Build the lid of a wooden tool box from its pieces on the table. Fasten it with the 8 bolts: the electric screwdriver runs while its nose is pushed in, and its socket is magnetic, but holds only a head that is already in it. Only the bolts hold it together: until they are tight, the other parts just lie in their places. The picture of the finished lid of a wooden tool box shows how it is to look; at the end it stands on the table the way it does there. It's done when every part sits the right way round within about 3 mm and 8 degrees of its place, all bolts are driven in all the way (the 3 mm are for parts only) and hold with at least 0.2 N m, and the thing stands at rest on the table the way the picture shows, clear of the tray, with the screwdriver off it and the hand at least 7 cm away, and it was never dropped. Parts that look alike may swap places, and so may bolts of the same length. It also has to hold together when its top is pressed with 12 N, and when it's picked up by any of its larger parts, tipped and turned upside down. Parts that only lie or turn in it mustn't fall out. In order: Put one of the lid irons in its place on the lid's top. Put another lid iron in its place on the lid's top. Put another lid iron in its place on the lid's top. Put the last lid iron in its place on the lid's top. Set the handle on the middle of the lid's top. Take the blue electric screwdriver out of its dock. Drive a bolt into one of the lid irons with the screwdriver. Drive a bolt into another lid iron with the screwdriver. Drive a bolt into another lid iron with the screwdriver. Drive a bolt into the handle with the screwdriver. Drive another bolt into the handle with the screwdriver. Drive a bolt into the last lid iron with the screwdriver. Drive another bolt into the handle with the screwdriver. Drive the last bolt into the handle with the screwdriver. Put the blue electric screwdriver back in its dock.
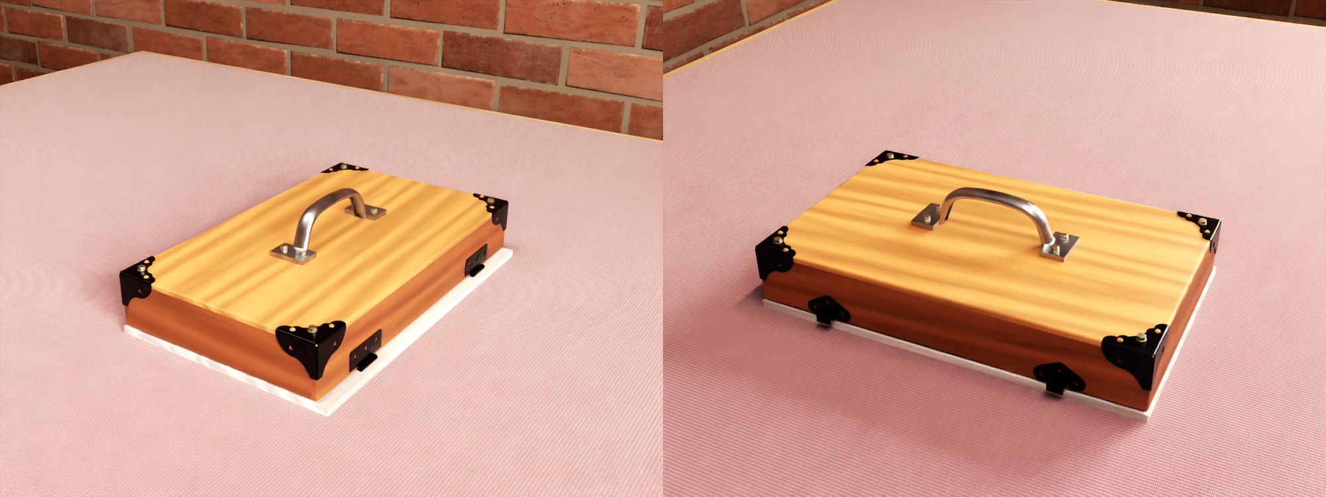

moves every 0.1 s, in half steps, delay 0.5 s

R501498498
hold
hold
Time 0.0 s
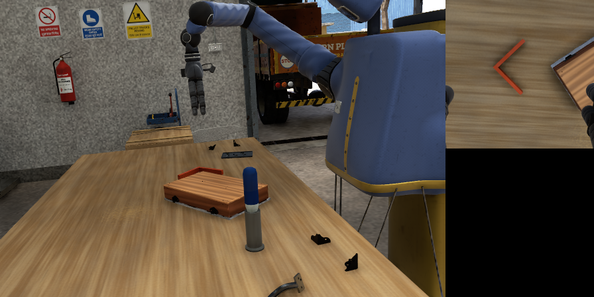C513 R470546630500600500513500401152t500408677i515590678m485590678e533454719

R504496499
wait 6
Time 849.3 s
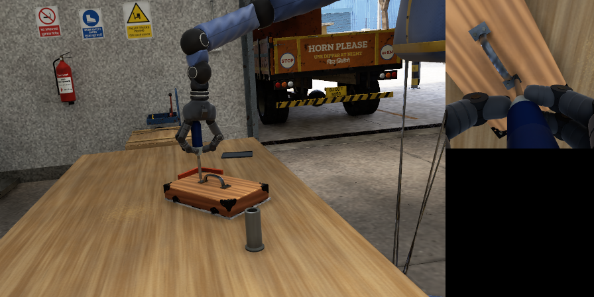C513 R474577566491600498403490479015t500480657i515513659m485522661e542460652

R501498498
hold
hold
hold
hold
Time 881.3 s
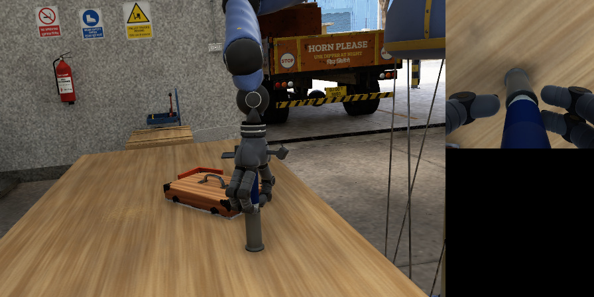C513 R511591471495600492444491418042t500467659i515531660m485532660e519460575

R501452498t500495507
R501438498t500495507i500507510m500507510
R502428500t500492512i500507511m500507511e491456506
R500420500t500496507i500504507m500504507
R502416500t500490508i500509506m500509506
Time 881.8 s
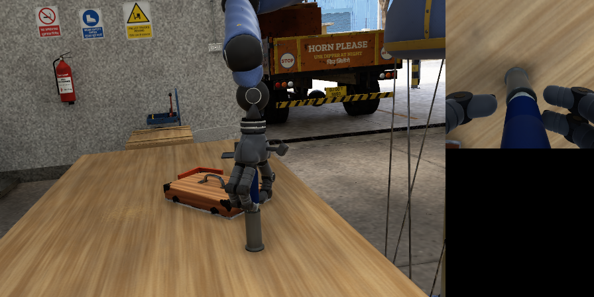C513 R511588471495600492444491418048t500464659i515534661m485535661e518459576

R502418500t500498503i500502503m500502503
R502418500t500490503i500510503m500509503e493450504
R501426498t500499501i500501501m500501501
R503444497t500490500i500509500m500508500
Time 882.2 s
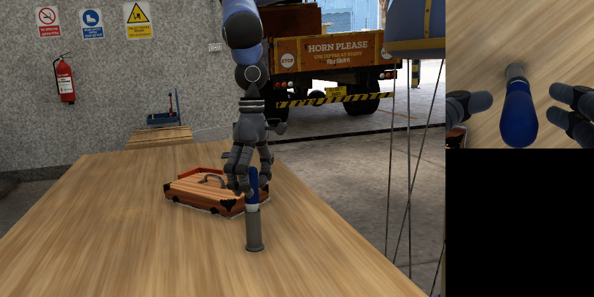C513 R511575471495600492444490418066t500456671i515544674m485545674e516452578

R503464497t500491500i500508500m500509500
hold
Rm500505500
hold
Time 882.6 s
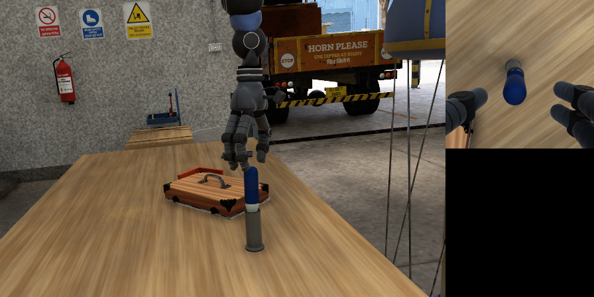C513 R511558471494600492444490418081t500448676i515551678m485551678e514441580

hold
hold
hold
hold
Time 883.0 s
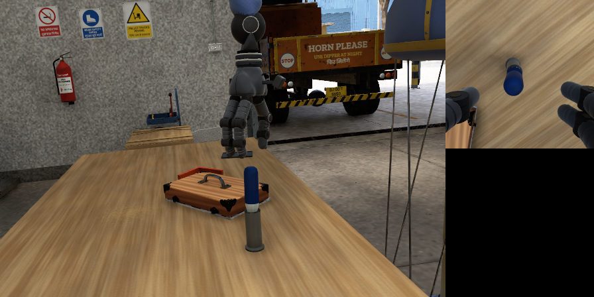C513 R511551471495600492444491418098t500439677i515559678m485560678e514436581

hold
hold
hold
hold
R502496500
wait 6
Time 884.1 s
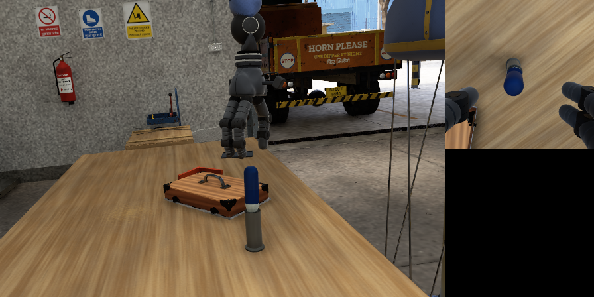C513 R511551471495600492444491418099t500438677i515560678m485561678e514436581

hold
hold
hold
hold
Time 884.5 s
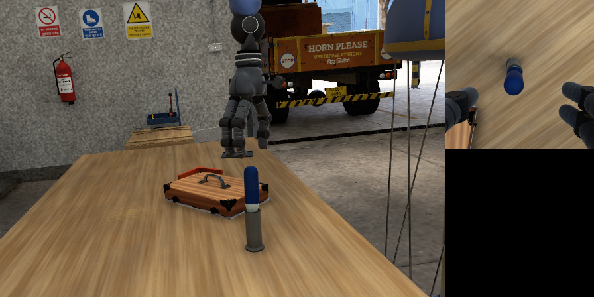C513 R511551471495600492444491418099t500438677i515560678m485561678e514436581

hold
hold
hold
hold
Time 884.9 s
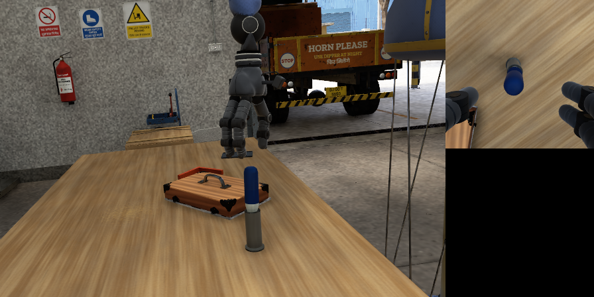C513 R511551471495600492444491418099t500438677i515560678m485561678e514436581

done
